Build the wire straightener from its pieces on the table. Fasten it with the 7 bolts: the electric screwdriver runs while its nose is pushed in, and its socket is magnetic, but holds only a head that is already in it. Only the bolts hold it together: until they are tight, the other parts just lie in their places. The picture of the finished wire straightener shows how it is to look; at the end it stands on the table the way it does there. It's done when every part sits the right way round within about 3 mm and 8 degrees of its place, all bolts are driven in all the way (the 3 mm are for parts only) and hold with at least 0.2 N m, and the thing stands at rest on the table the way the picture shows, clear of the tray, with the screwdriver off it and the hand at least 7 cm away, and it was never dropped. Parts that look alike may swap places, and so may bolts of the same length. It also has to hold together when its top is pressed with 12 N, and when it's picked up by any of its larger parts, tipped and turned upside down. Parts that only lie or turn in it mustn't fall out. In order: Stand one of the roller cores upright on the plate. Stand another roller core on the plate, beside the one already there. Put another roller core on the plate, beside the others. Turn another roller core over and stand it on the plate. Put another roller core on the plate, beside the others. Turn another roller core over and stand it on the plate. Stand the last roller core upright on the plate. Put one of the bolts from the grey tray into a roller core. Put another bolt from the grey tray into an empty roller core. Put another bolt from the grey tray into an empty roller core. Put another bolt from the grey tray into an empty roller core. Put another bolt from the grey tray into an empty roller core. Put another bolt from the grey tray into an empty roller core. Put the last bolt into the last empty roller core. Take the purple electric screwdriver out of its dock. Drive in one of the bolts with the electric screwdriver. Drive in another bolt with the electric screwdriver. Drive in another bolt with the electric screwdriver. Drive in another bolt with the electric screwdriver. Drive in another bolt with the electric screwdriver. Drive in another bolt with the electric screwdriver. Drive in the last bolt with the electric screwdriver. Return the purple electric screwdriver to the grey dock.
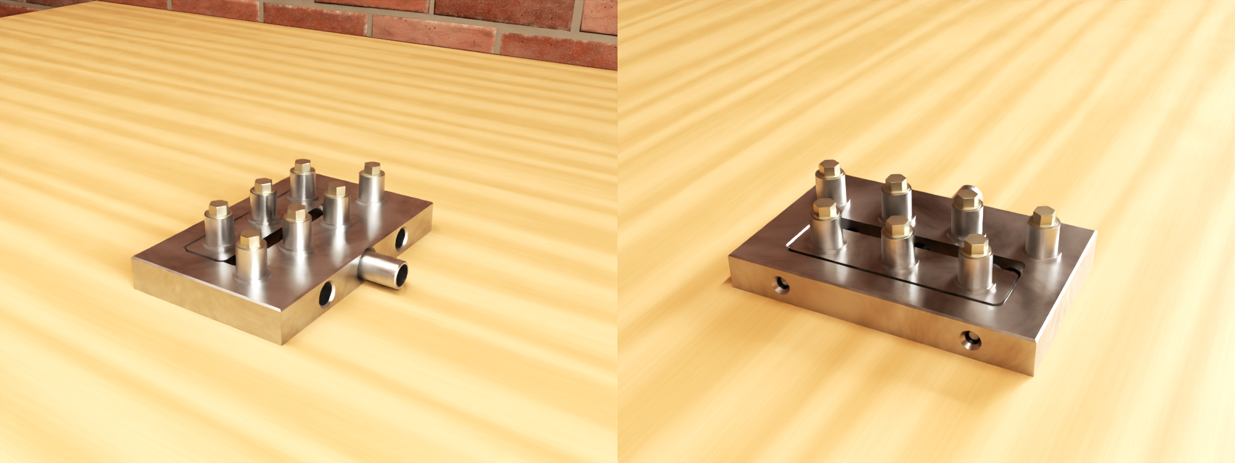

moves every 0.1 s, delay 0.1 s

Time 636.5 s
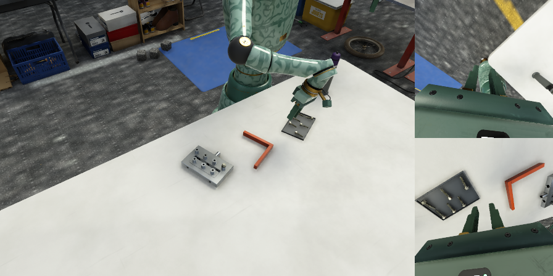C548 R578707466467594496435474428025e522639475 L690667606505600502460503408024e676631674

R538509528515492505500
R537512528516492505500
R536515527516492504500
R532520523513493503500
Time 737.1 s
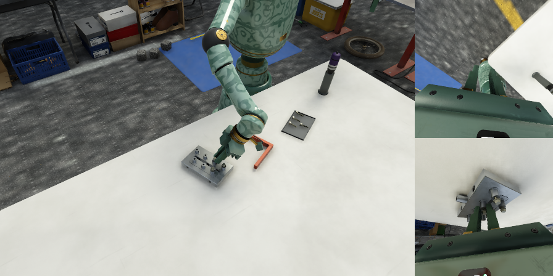C548 R502719422447584492512499401014e501634478 L690667606505600502460503408024e676632674

hold
R500500501
hold
hold
R500500500
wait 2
Re493515507
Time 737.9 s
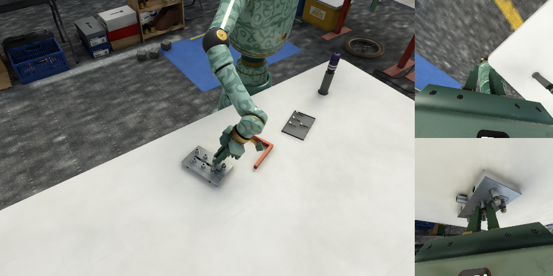C548 R502719422447584492512499401014e501634478 L690667606505600502460503408024e676632674

hold
hold
hold
hold
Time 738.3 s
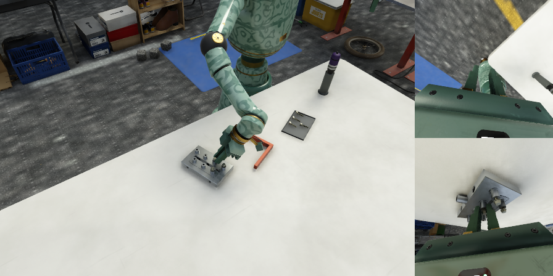C548 R502719422447584492513499401014e499638479 L690667606505600502460503408024e676632674

hold
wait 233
R500500500500500500514
R500500500500500500511
hold
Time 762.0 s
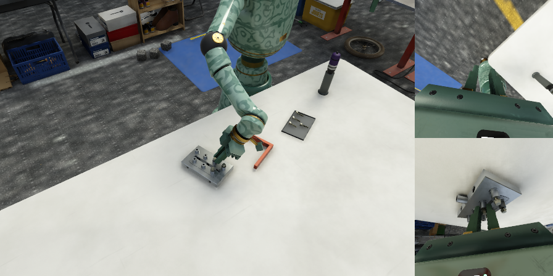C548 R502719422447584492513499401014e499638479 L690667606505600502460503408024e676632674

hold
R499495501
R499487501
R505480504498501498500
